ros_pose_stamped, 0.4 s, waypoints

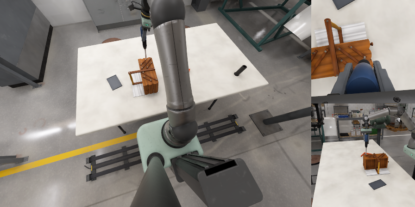R 672 24 350, 3 27 -96, 99 -14 0, 34. Base. Camera -10 134 804, 39 -11 -91, -28 -96 0
pose: {position: {x: 0.6716, y: 0.0244, z: 0.3502}, orientation: {x: -0.747, y: -0.650, z: -0.102, w: 0.091}}
gripper: {position: 0.0343}
base: {forward: 0.0000, left: 0.0000, turn_left: 0.000}

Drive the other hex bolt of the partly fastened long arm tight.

pose: {position: {x: 0.6627, y: -0.0039, z: 0.3537}, orientation: {x: -0.824, y: -0.551, z: -0.110, w: 0.076}}
gripper: {position: 0.0243}
